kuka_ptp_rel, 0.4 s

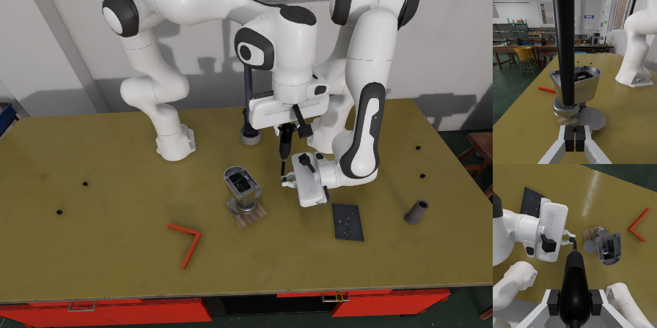R joints 10 5 43 101 -4 76 38, 428 95 419, 0 0 -100, 27 -96 0, 33. L joints 10 9 1 151 97 79 20, 423 106 187, 0 -99 -14, -100 0 0, 2. Camera 969 -6 884, -67 -2 -74, 2 100 -4

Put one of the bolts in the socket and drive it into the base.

R: PTP_REL {A1 -0.07, A2 -0.23, A3 -0.04, A4 0.77, A5 0.16, A6 -0.60, A7 -0.10}
R: GRIP(22.7)
L: PTP_REL {A1 0.12, A2 -0.02, A3 0.15, A4 -0.03, A5 0.24, A6 -0.12, A7 0.03}
L: GRIP(0.4)
